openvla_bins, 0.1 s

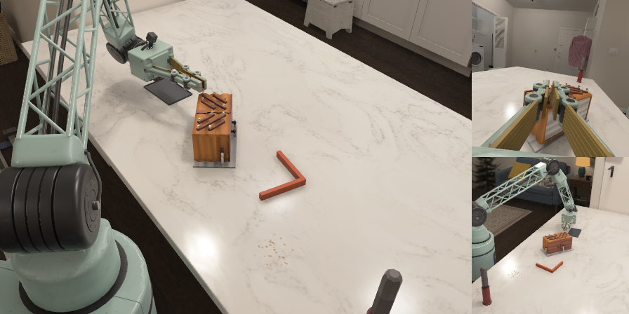R -108 -211 1296, 75 44 -50, -67 49 -57, 6. Base. Camera 822, 0 -76 -65

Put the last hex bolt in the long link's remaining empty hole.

128 128 128 128 128 128 8 128 128 128
